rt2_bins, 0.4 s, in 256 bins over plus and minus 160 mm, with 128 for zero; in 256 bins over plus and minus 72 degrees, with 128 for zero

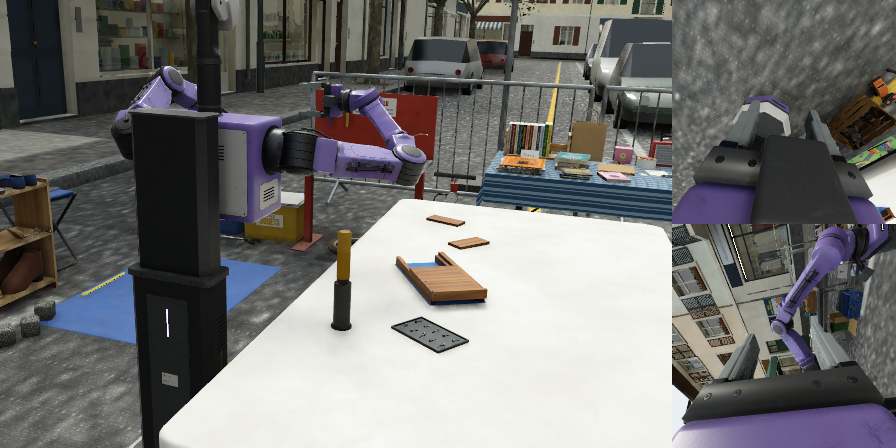R 489 -76 1202, -4 100 -1, 0 -1 -100, 74. L 581 183 848, 0 0 -100, 44 -90 0, 66. Base. Camera -1405 -851 1392, 91 31 -28, 34 -94 3

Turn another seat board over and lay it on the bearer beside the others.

0 126 116 128 128 128 125 54 132 113 128 128 128 124 76 151 128 128
